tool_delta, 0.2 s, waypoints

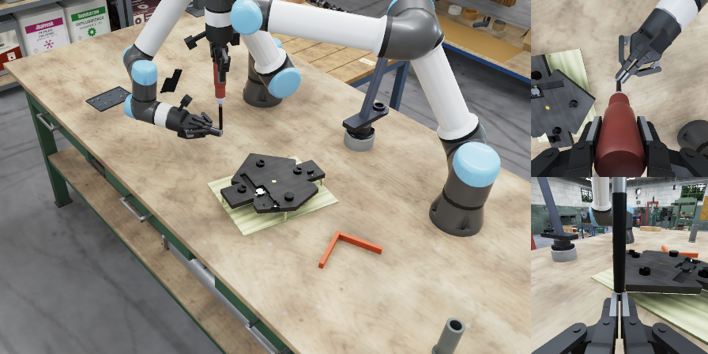R -118 964 1364, 95 9 -30, -31 0 -95, 2. L -99 751 1357, -1 100 1, -34 -1 94, 36. Camera 1063, 3 64 77, 100 -4 0

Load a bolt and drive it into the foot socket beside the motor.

R500500500500500500498 L500500503500500500490
